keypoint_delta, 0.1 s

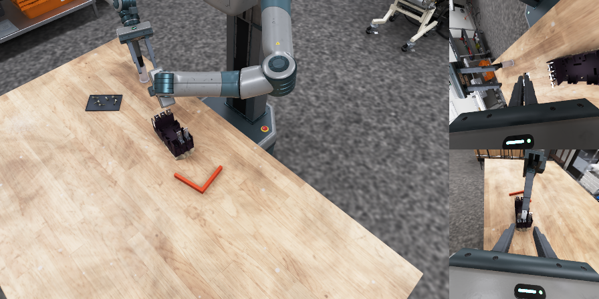R -301 862 1019, 31 63 -71, -91 0 -40, 50. L -254 887 918, -29 72 63, 33 69 -64, 4. Base. Camera 1083, 0 81 59, 100 0 0

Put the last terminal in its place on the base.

R496493504501500500501500500 L511484469524532448522548447 B500500500
